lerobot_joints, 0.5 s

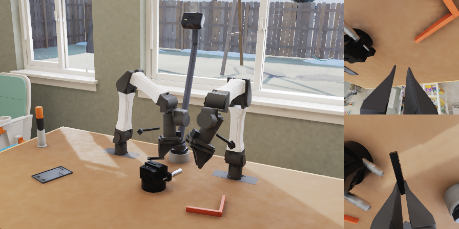R joints 77 7 107 59 96 -45, 174 -18 80, 14 10 -99, -84 -52 -17, 10. L joints 4 0 94 69 67 -42, 365 241 169, 25 -41 -88, 76 64 -8, 22. Camera 1555 667 728, -87 -40 -28, -42 91 2
{"right_j1.pos": 77.4, "right_j2.pos": 7.2, "right_j3.pos": 106.9, "right_j4.pos": 58.7, "right_j5.pos": 96.5, "right_j6.pos": -44.6, "right_grip.pos": 14, "left_j1.pos": 3.7, "left_j2.pos": 0.0, "left_j3.pos": 94.3, "left_j4.pos": 68.6, "left_j5.pos": 67.0, "left_j6.pos": -41.7, "left_grip.pos": 29}

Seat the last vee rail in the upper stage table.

{"right_j1.pos": 74.2, "right_j2.pos": -7.1, "right_j3.pos": 114.9, "right_j4.pos": 53.4, "right_j5.pos": 108.2, "right_j6.pos": -62.7, "right_grip.pos": 0, "left_j1.pos": 14.4, "left_j2.pos": 9.5, "left_j3.pos": 81.9, "left_j4.pos": 68.5, "left_j5.pos": 55.2, "left_j6.pos": -29.8, "left_grip.pos": 34}
